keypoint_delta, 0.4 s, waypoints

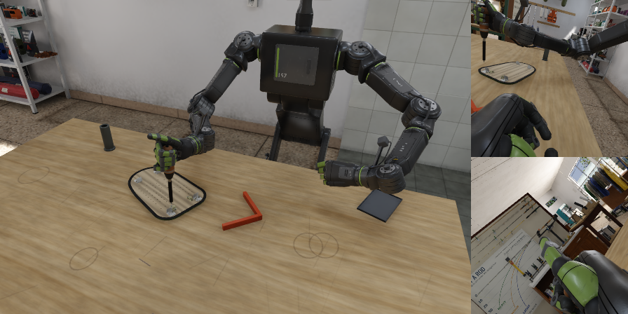R -184 472 717, 8 -5 -100, -98 -18 -7, 0, tips 65 96 80, 22 32 66, 6 29 60, -11 26 58, -29 44 73. L 299 602 873, -7 59 80, 98 17 -4, 3, tips 17 -34 107, 18 -60 108, 6 -43 74, -10 -40 66, -22 -39 59. Base. Camera 728, 0 54 84, 100 0 0

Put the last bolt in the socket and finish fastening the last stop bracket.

R490527493497505500497505500t499500501i500501498m500504499r499502496l500500499 L500500500496499500505501500t500500500i500501500m500500499r500500500l500500500 B500500500
